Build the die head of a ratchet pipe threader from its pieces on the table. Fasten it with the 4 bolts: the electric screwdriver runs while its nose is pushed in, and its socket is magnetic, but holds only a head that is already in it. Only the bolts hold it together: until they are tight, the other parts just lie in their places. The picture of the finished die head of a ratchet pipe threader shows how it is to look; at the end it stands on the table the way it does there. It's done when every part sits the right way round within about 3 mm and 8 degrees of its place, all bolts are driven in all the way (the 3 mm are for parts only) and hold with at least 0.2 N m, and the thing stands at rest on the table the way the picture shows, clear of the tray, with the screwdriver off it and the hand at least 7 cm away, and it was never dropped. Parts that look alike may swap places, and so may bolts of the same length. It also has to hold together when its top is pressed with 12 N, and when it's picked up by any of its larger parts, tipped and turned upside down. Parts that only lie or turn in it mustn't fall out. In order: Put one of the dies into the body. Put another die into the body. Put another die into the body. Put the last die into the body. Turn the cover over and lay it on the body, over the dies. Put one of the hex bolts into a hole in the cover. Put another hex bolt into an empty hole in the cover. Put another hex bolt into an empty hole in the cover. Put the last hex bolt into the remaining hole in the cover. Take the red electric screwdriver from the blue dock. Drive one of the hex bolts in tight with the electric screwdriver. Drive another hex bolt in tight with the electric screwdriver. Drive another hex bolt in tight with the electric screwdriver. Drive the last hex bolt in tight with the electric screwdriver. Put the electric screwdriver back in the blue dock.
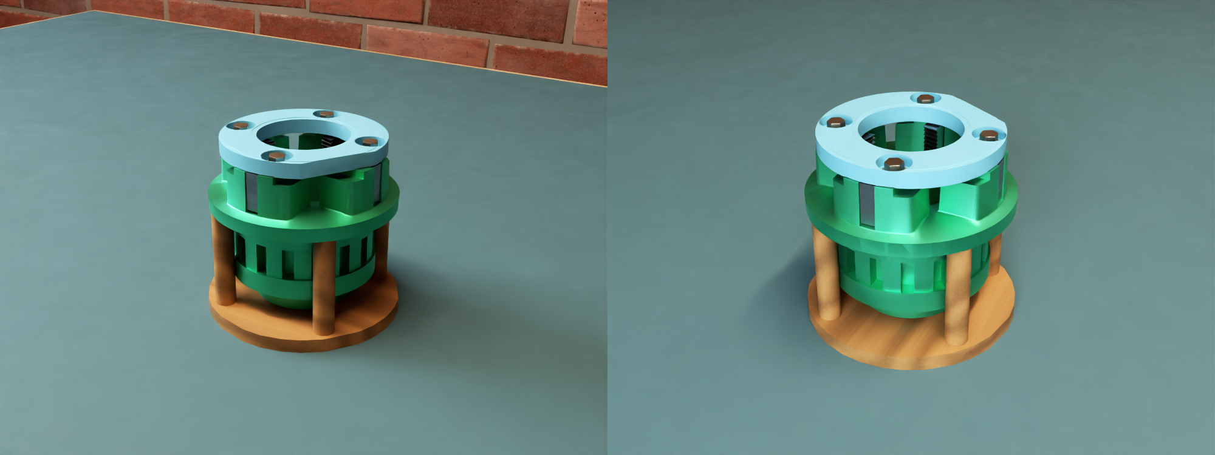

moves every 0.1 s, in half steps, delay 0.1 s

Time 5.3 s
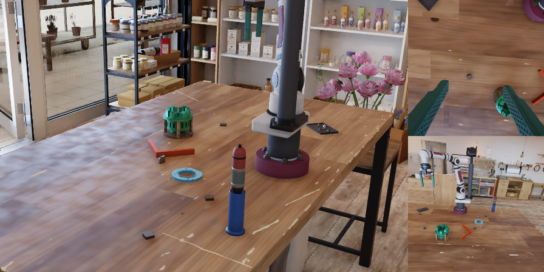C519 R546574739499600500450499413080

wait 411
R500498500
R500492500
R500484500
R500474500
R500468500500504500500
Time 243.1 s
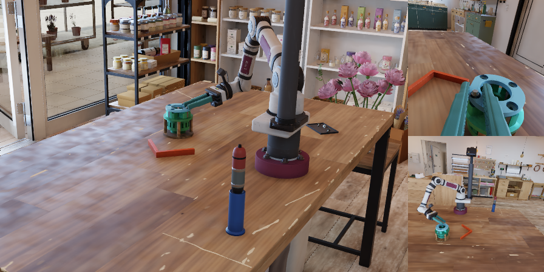C519 R489635724417522448446497584019

hold
hold
hold
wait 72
R500494500
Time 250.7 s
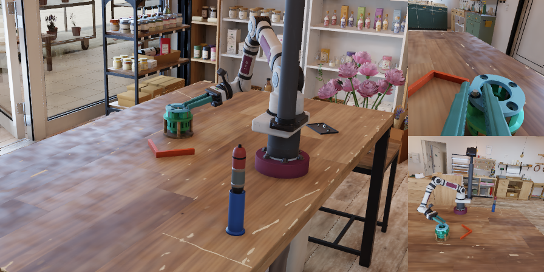C519 R489635724417522448446497584019

R500488500
R500478500
R502468502498502498500
R513464507495504493500
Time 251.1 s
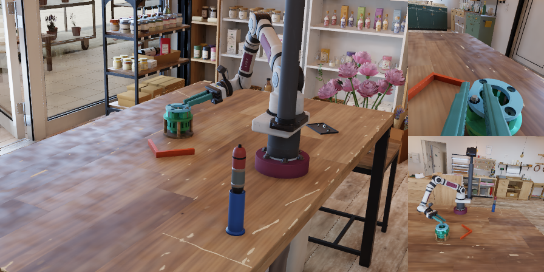C519 R489631724417522448446498584019

R526466514494506489500
R544472524490510479500
R560482533486516468500
R577492541482524459500
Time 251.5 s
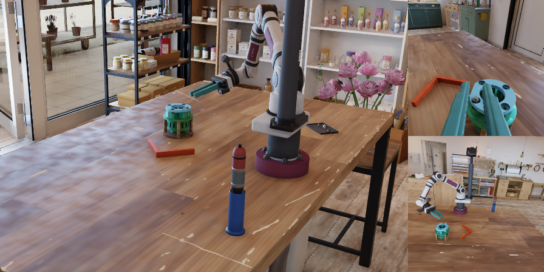C519 R496624728417529452453509588019

R591500544479530455504
R597506541477534454500
R601512536477536454500
R603514534479540455500
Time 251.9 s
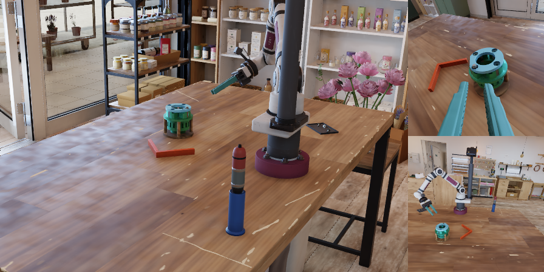C519 R515624736420549465480534592023

R605514535479542455500
R608514531479544457500
R608514529478548458500
R611516526478550460503
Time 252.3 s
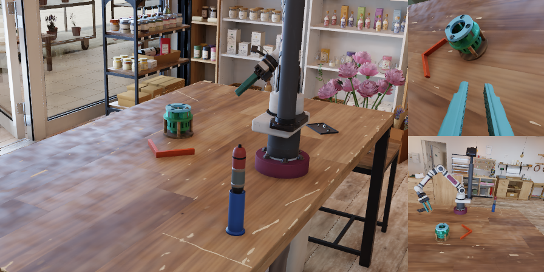C519 R538627743430568479522549585023

R612518522479550463500
R612522520479552463500
R610526520481554465496
R613530518482556468500
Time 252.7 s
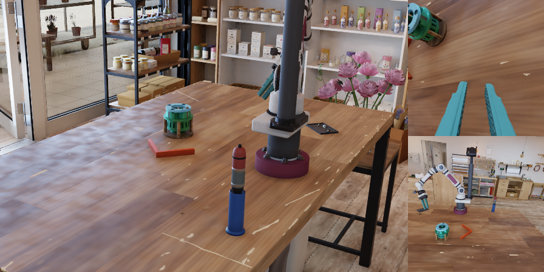C519 R561631748444582491563549560026

R614532514482556468500
R614530510482556470500
R616530504484558472500
R613530498486558472500
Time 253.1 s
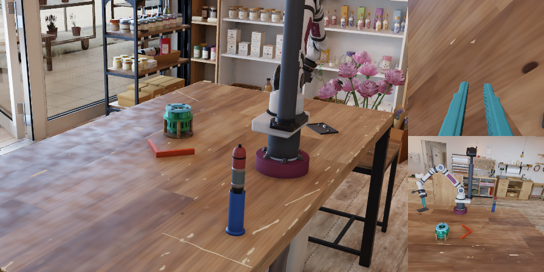C519 R585637750460592500589539521022

R608528495487558473500
R606528490489558475500
R605530486491558476500
R595536486492552478500
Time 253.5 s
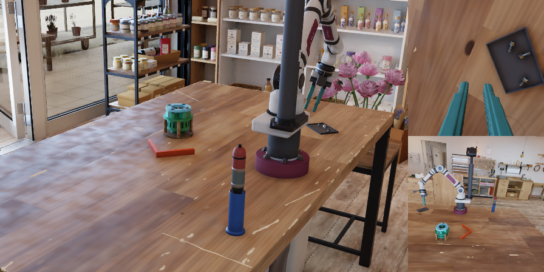C519 R608643749477597504595524478022

R580538489494544482500
R561536493497532487500
R544530495498522489500
R525524499499512494500
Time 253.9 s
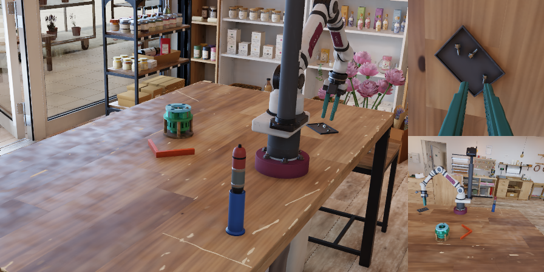C519 R623651746488599505586513451022

R510518502
R503508503500502498500
hold
R500500500
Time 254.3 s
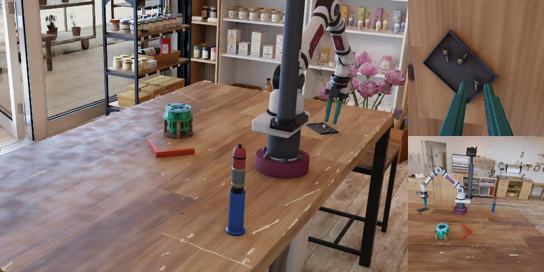C519 R626654747490599505584511447022

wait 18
R500502500
R500508500
R500514502500500500495
R501520504
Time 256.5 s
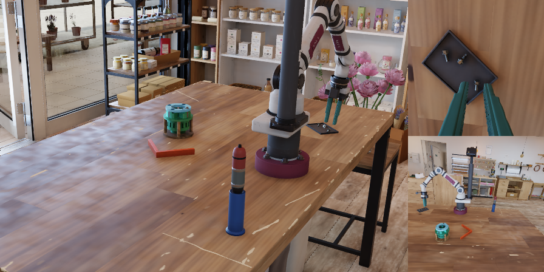C519 R626654747491599505584511447022

R502524502
R500522500500498500505
R500518498
R500514500
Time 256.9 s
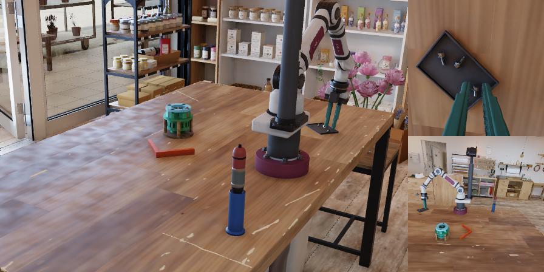C519 R626659747490599505585511448017

R498510500
hold
hold
hold
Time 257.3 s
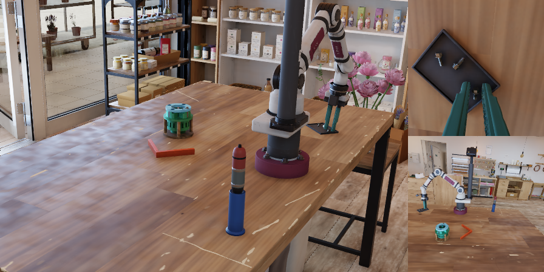C519 R625661747490599505585511448017

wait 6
R500500500500500500483
R502502500
hold
R500502500
hold
hold
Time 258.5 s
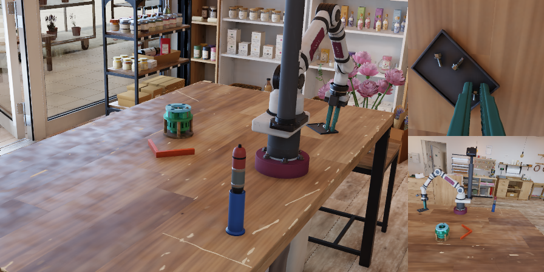C519 R626661747490599505585511448011

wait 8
R500496500
R502490500
R500480502
R498468502
